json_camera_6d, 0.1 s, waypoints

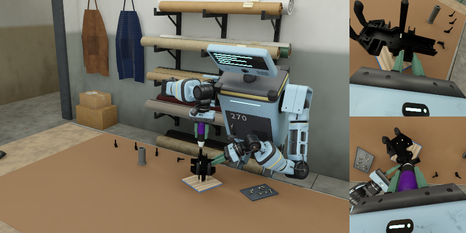R 124 89 1601, -2 96 29, -95 -11 29, 35. L 188 221 1671, -87 45 20, 6 -31 95, 21. Base. Camera 822, 2 -95 -31
{"right": {"position": [0.124, 0.089, 1.601], "rotation": [-0.307, 0.273, -0.912, -0.951, -0.106, 0.289], "gripper": 0.035}, "left": {"position": [0.188, 0.221, 1.671], "rotation": [-0.488, -0.838, -0.244, 0.057, -0.310, 0.949], "gripper": 0.021}, "base": [0.000, 0.000, 0.000]}

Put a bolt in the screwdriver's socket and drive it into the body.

{"right": {"position": [0.124, 0.091, 1.602], "rotation": [-0.307, 0.273, -0.912, -0.952, -0.112, 0.287], "gripper": 0.000}, "left": {"position": [0.188, 0.221, 1.671], "rotation": [-0.487, -0.838, -0.246, 0.065, -0.315, 0.947], "gripper": 0.000}, "base": [0.000, 0.000, 0.000]}
